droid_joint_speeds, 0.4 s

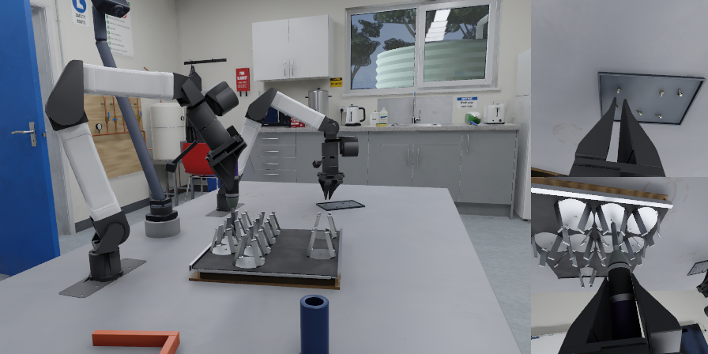R joints 51 -15 109 55 102 20, 259 -88 170, 48 26 -84, -47 88 0, 33. L joints -17 24 95 61 85 -81, 401 432 35, 3 -8 -100, 90 44 -1, 10. Camera 672 -941 344, -34 93 -16, 94 34 -3

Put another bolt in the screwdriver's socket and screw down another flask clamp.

[-0.01, -0.01, 0.03, -0.01, 0.00, 0.00, 0.69, 0.00, 0.00, 0.00, 0.00, 0.00, 0.00, 0.86]
